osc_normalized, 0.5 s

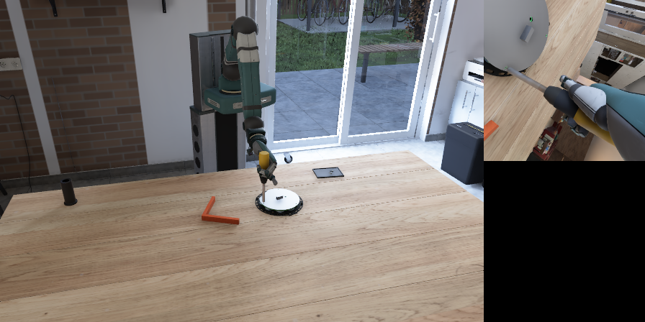R 642 -261 144, 42 -80 -42, 85 51 -12, 0, tips 64 96 79, 22 38 80, 5 35 75. Base. Camera 1623 -928 803, -76 47 -45, 53 85 -1

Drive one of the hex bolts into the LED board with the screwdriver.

[0.003, -0.015, -0.003, 0.000, 0.000, 0.000, 1.00, 0.000, 0.000, 0.000, 0.000, 0.000, 0.000, 0.000, 0.000, 0.000, 0.000, 0.000, 0.000]
